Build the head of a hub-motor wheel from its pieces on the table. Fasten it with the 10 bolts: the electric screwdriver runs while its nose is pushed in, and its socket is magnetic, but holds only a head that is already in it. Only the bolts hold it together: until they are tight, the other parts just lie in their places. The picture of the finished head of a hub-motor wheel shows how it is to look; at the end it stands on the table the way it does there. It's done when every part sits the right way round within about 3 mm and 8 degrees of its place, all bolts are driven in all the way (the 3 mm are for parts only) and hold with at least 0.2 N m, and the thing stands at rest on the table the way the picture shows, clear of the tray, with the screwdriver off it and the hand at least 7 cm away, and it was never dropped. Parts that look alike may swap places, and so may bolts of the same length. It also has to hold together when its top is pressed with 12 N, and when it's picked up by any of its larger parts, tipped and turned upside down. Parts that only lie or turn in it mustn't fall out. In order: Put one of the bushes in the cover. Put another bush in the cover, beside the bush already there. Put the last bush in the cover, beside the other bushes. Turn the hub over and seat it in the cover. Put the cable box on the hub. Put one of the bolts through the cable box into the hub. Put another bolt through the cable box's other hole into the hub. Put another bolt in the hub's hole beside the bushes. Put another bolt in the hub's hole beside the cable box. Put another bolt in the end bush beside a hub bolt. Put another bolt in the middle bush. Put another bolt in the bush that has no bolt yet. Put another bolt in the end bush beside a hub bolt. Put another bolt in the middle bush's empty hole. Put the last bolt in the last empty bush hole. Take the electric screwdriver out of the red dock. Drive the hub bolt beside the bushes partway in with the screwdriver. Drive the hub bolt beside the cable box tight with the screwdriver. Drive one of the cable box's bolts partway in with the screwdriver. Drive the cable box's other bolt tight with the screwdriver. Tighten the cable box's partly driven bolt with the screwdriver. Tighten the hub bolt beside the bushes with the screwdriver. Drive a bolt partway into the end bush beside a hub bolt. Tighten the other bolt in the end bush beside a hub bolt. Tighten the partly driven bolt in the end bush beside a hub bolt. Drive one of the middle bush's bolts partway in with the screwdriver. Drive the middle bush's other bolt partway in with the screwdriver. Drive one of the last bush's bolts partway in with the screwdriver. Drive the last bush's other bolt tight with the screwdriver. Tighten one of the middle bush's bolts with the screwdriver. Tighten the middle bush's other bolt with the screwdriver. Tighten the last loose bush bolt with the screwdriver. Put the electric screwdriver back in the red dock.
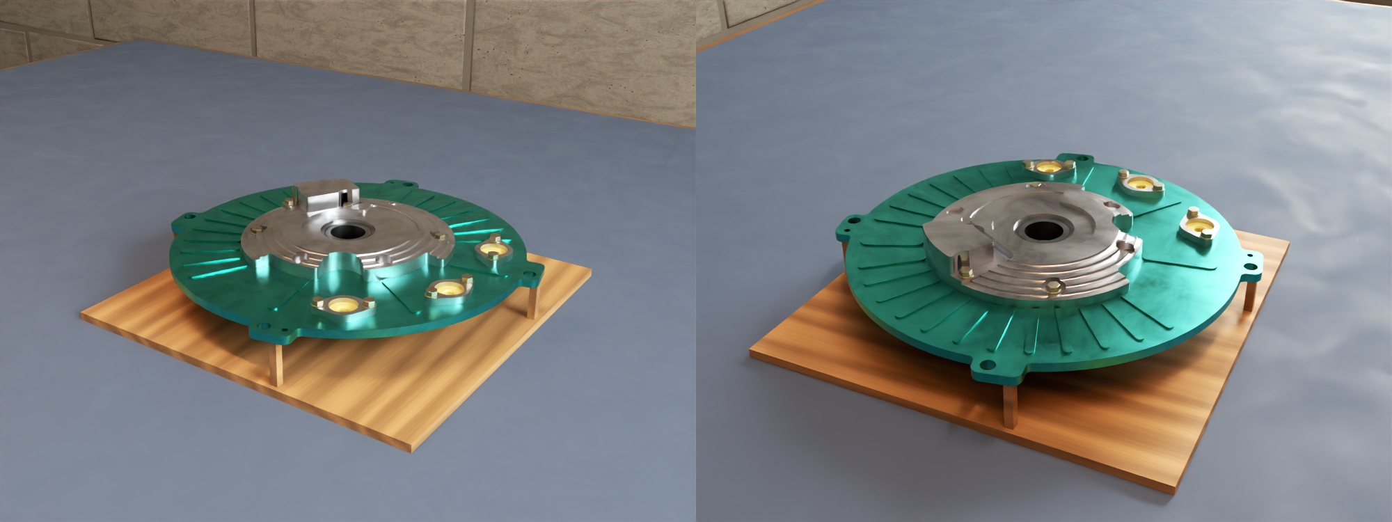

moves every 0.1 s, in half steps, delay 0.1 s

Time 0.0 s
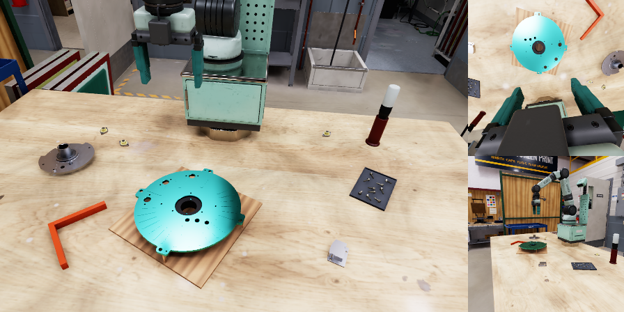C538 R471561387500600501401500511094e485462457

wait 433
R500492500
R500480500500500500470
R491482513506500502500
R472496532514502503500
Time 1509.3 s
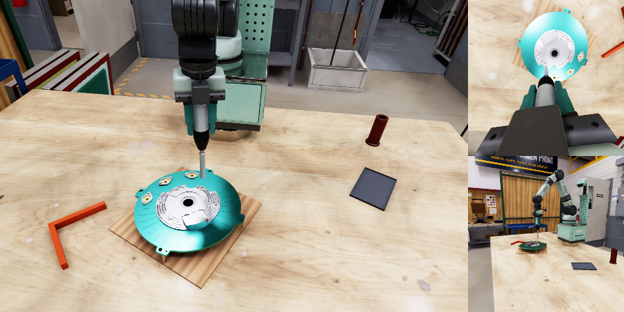C538 R488586383500600500402500481035e487469440

R605488522500474500500
R608484524500472498500
R604482526500472498500
R604482530500472500500
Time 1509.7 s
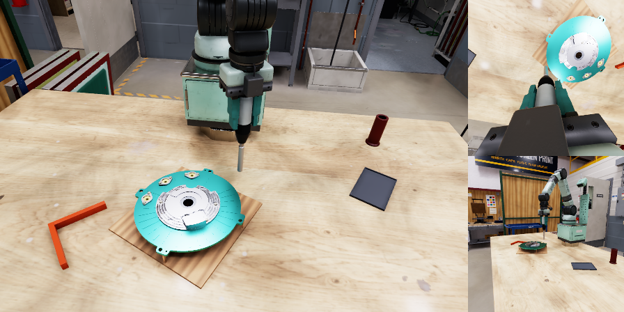C538 R510584387500600501408500462035e494467443

R600484532500474500500
R600486534500474500500
R600486536500474500500
R598486536500474498500
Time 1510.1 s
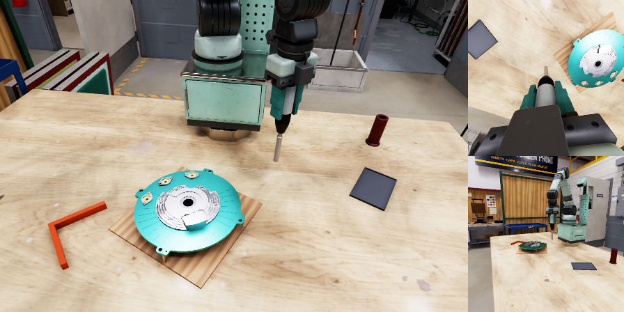C538 R533580394500600500417500444035e501467445

R594484538500474498500
R595480544500474500500
R597482550500476500500
R593486553502476500500
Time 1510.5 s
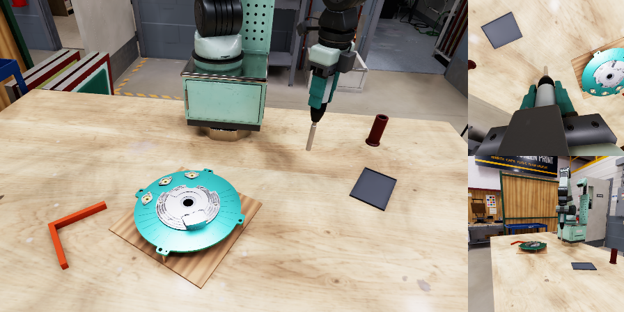C538 R554577403500600500430500428035e507467447

R591488555502476498500
R592488557500476498500
R592488561500478500500
R590488563500478500500
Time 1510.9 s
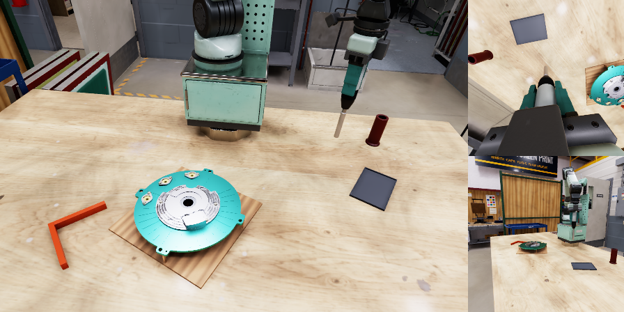C538 R574575414500600501444500417035e515469447

R584490563500478500500
R584490567500478498500
R582488569500480498500
R580488571500480500500
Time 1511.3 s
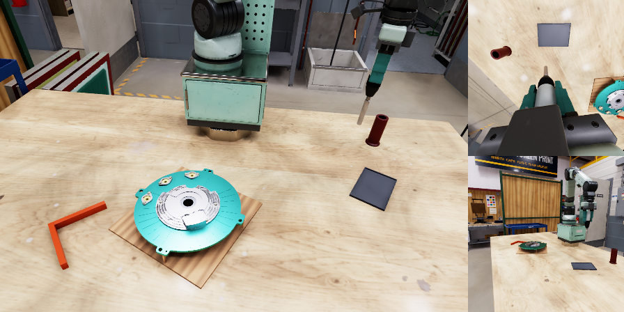C538 R593572428500600500459500409035e525473448

R575488574500480500500
R573490578500482498500
R573494578500482498500
R573502578500482500500
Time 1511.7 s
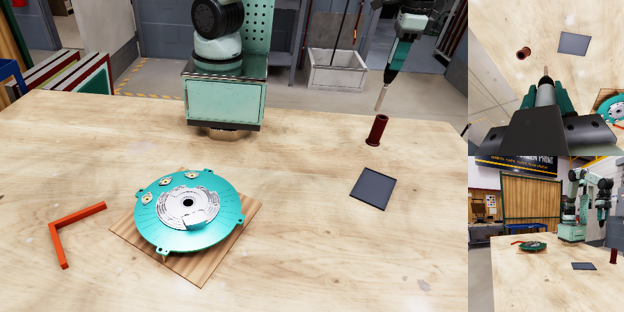C538 R610570444500600500473500404035e536478451

R564528568500484500500
R547558551500488500500
R526578531502492498500
R509582515
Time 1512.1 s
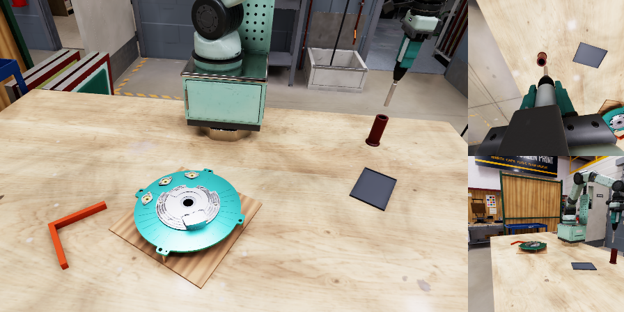C538 R624577459499600500484500401035e549486454

R500574506
R498562500
R498548498
R500538500
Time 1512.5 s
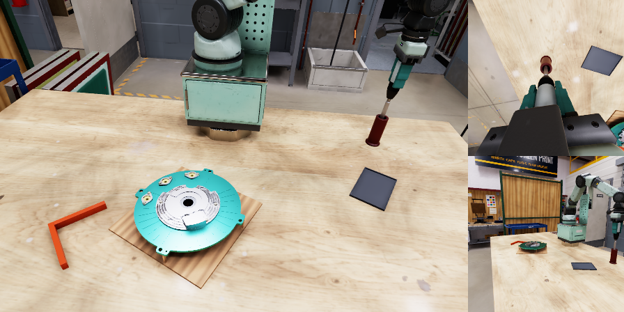C538 R625593461500600501486501401035e555493453

R502526500
R502516500
R500508500
hold
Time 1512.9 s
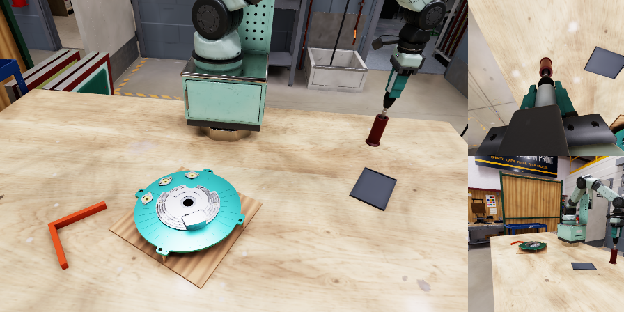C538 R625600461500600501486501401035e558496453

hold
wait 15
R500500500
R500506500
R500510500498498502500
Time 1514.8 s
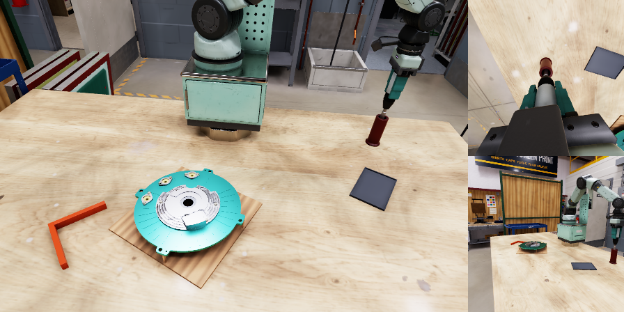C538 R625601461500600501486501401035e558496453

R500510500
R502508500
R500508498
R500508500
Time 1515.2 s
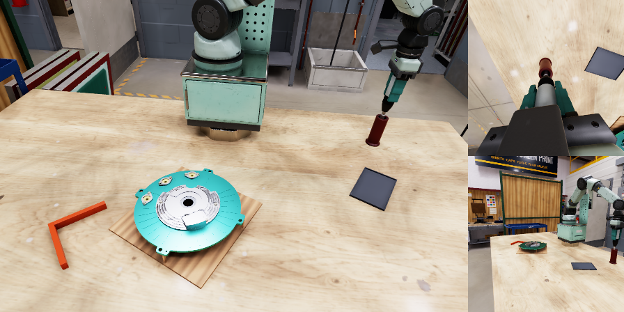C538 R625603461499600500487500401035e559498453

R500510500
R500510500
R500508500
R500508500
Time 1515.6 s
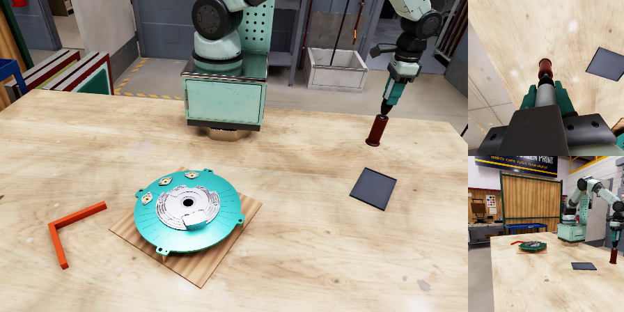C538 R625606461499600500487500401035e560499453

R502508500
R502508500
R502508500
R500508500
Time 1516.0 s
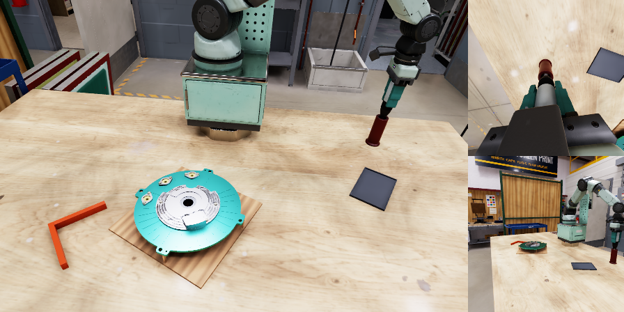C538 R626608460499600500487500401035e561500453

R498506500
R498508500
R500508500
R500508500
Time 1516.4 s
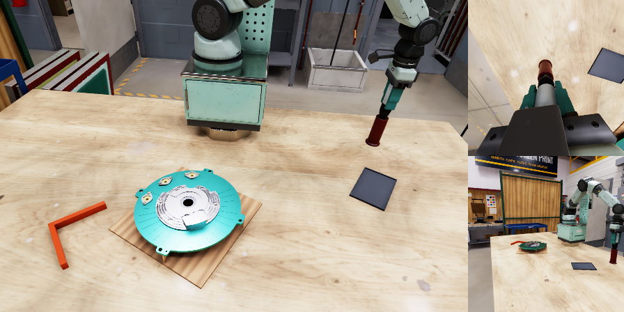C538 R625610461499600500487500401035e562501453

R500506500
R500504498
R500504498
R500498498
hold
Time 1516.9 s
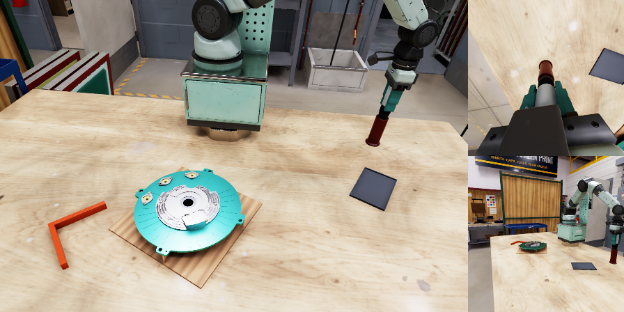C538 R626611461500600500487500401035e562502452

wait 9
R500500498498500500529
hold
hold
hold
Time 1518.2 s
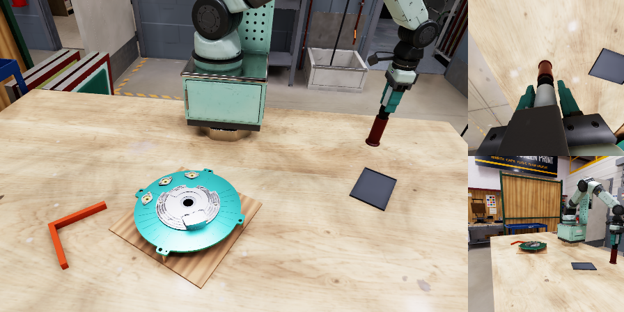C538 R626611460500600500487500401052e562502452

hold
hold
R498494500
R498484502
R500468502
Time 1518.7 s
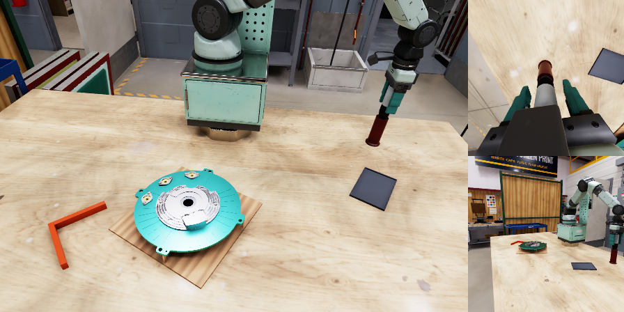C538 R625611460499600500487499401064e562502453

R500450502
R498438500
R498436500
R500440500
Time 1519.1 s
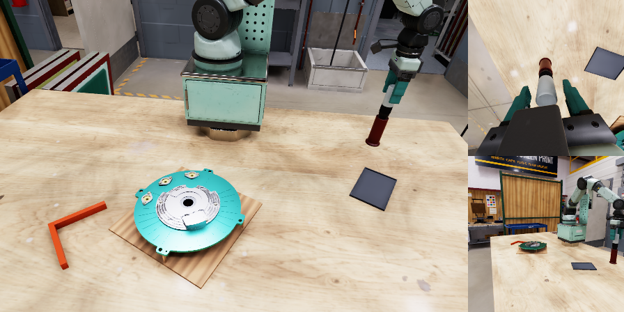C538 R625601461500600500487499401064e558496453

R500448500
R500456500
R500466500
R500474500
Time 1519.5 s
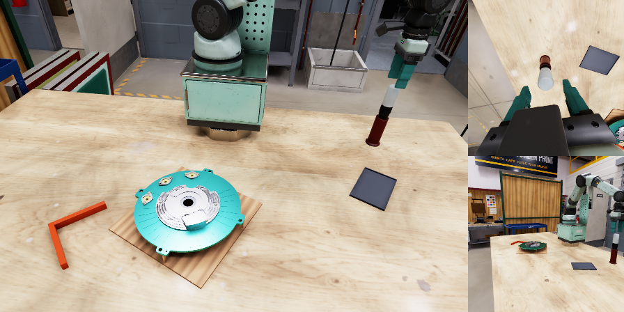C538 R625589461500600499487499401064e554491454

R502482500
R502490500
hold
hold
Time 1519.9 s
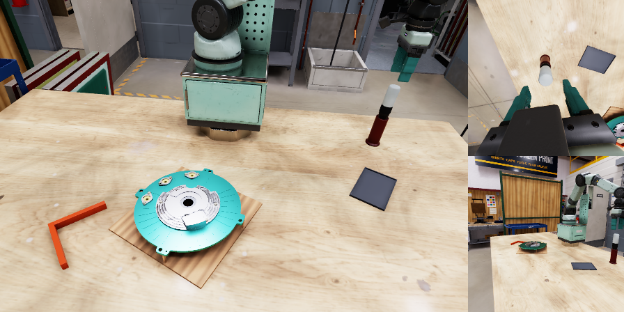C538 R625585461500600500487500401064e553490455

hold
hold
hold
hold
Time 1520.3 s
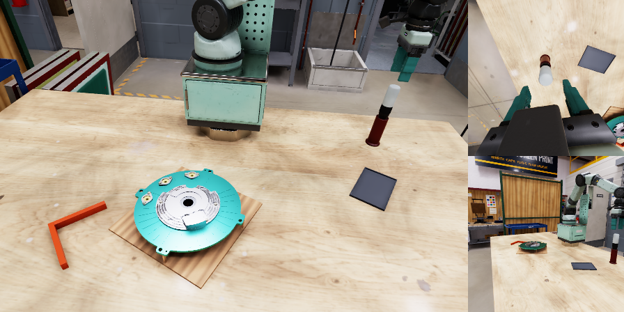C538 R625585461499600500487500401064e553490455

hold
hold
hold
hold
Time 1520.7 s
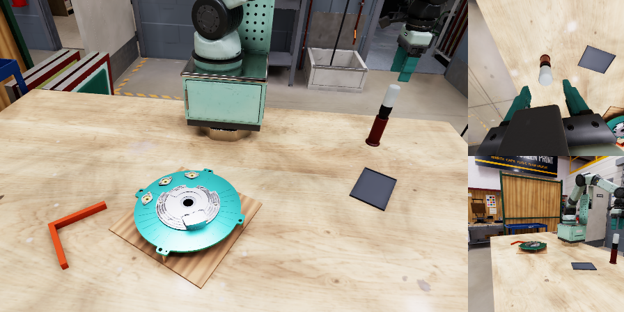C538 R625585461499600500487500401064e553490455

done
